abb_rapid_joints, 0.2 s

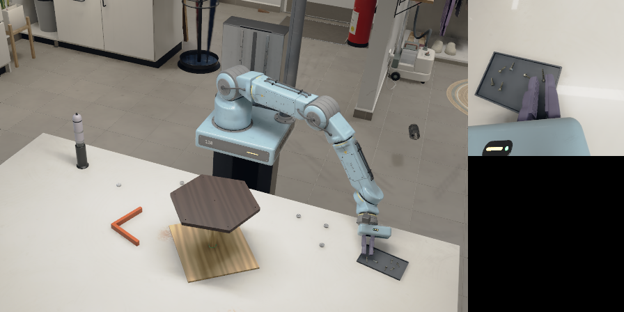R joints -67 79 6 65 -112 54 -61, 432 624 27, 79 19 -58, 23 -97 0, 12. Torso joints 585. Base. Camera 1853 623 1266, -79 -27 -56, -36 93 6
MoveAbsJ [-66.6,79.0,5.9,65.1,-111.6,53.9,-60.7], vmax, fine, tool0;
g_MoveTo 11.7;
Set_torso [584.7];
Set_base [0.0,0.0,0.0];

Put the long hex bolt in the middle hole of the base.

MoveAbsJ [-66.4,80.5,6.1,62.3,-110.1,54.5,-62.7], vmax, fine, tool0;
Set_base [0.0,-0.3,0.0];
